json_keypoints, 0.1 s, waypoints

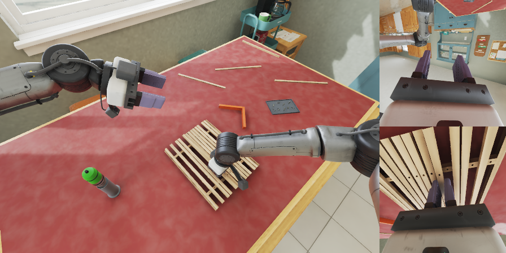R 465 -129 39, -1 0 -100, -62 78 1, 11. L 530 57 387, 6 -91 -40, 99 0 15, 50. Base. Head -2 54. Camera 233 -3 652, 59 -3 -81, -4 -100 0
{"right": {"points": [466.7, -128.9, 158.6, 474.8, -141.1, 38.5, 455.7, -117.0, 38.7]}, "left": {"points": [522.8, 166.8, 435.2, 564.6, 57.1, 392.2, 495.1, 57.2, 381.9]}, "base": [0.0, 0.0, 0.000], "head": [-0.043, 0.943]}

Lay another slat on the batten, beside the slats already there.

{"right": {"points": [465.9, -128.4, 159.6, 476.7, -142.7, 39.6, 454.3, -114.8, 39.6]}, "base": [-0.2, -0.2, 0.000], "head": [-0.040, 0.943]}
